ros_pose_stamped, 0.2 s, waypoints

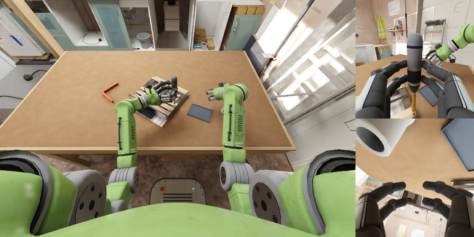R 631 -232 869, 74 0 -67, -26 92 -29, 30, tips 18 -23 131, 18 23 131, -18 23 131, -18 -23 131. L 572 22 948, 51 -86 0, -86 -51 -2, 23, tips 18 19 146, 18 -21 146, -18 -20 146, -18 19 146. Base. Head 0 58. Camera 102 0 1409, 53 0 -85, 0 -100 0
right_pose: {position: {x: 0.6313, y: -0.2325, z: 0.8692}, orientation: {x: -0.183, y: 0.896, z: -0.081, w: 0.397}}
right_gripper: {position: 0.0304}
right_thumb: {thumb_x: 0.0183, thumb_y: -0.0235, thumb_z: 0.1309}
right_index: {index_x: 0.0184, index_y: 0.0229, index_z: 0.1308}
right_middle: {middle_x: -0.0184, middle_y: 0.0227, middle_z: 0.1308}
right_ring: {ring_x: -0.0184, ring_y: -0.0231, ring_z: 0.1308}
left_pose: {position: {x: 0.5720, y: 0.0217, z: 0.9479}, orientation: {x: 0.610, y: -0.358, z: 0.618, w: 0.343}}
left_gripper: {position: 0.0234}
left_thumb: {thumb_x: 0.0183, thumb_y: 0.0189, thumb_z: 0.1456}
left_index: {index_x: 0.0184, index_y: -0.0205, index_z: 0.1460}
left_middle: {middle_x: -0.0184, middle_y: -0.0204, middle_z: 0.1460}
left_ring: {ring_x: -0.0184, ring_y: 0.0191, ring_z: 0.1456}
base: {forward: 0.0000, left: 0.0000, turn_left: 0.000}
head: {pan: 0.000, tilt: 1.011}

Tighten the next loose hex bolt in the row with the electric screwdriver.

right_pose: {position: {x: 0.6310, y: -0.2321, z: 0.8696}, orientation: {x: -0.183, y: 0.896, z: -0.081, w: 0.398}}
right_index: {index_x: 0.0184, index_y: 0.0233, index_z: 0.1309}
right_middle: {middle_x: -0.0184, middle_y: 0.0225, middle_z: 0.1308}
right_ring: {ring_x: -0.0184, ring_y: -0.0232, ring_z: 0.1307}
left_pose: {position: {x: 0.5709, y: 0.0199, z: 0.9420}, orientation: {x: 0.607, y: -0.362, z: 0.616, w: 0.349}}
left_gripper: {position: 0.0084}
left_thumb: {thumb_x: 0.0182, thumb_y: -0.0104, thumb_z: 0.1309}
left_index: {index_x: 0.0184, index_y: 0.0251, index_z: 0.1162}
left_middle: {middle_x: -0.0184, middle_y: 0.0253, middle_z: 0.1163}
left_ring: {ring_x: -0.0184, ring_y: -0.0221, ring_z: 0.1215}
base: {forward: 0.0000, left: -0.0001, turn_left: 0.000}
